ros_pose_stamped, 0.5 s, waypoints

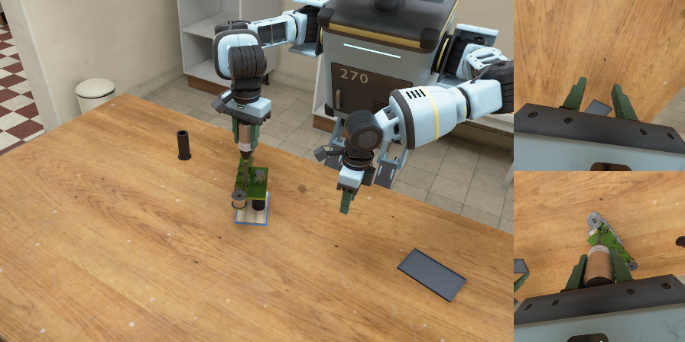R 603 -145 289, -1 0 -100, 0 -100 0, 37. L 557 127 183, -1 0 -100, -99 -10 1, 44. Base. Camera 1327 321 861, -68 -40 -61, -53 85 3
right_pose: {position: {x: 0.6027, y: -0.1448, z: 0.2888}, orientation: {x: -1.000, y: -0.002, z: 0.006, w: 0.001}}
right_gripper: {position: 0.0369}
left_pose: {position: {x: 0.5574, y: 0.1270, z: 0.1828}, orientation: {x: 0.743, y: -0.669, z: -0.002, w: 0.003}}
left_gripper: {position: 0.0445}
base: {forward: 0.0000, left: 0.0000, turn_left: 0.000}

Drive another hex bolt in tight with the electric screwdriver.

right_pose: {position: {x: 0.6024, y: -0.1446, z: 0.2819}, orientation: {x: -1.000, y: -0.002, z: 0.005, w: 0.001}}
right_gripper: {position: 0.0269}
left_pose: {position: {x: 0.5570, y: 0.1272, z: 0.1826}, orientation: {x: 0.743, y: -0.669, z: 0.001, w: 0.005}}
base: {forward: 0.0000, left: 0.0003, turn_left: 0.000}
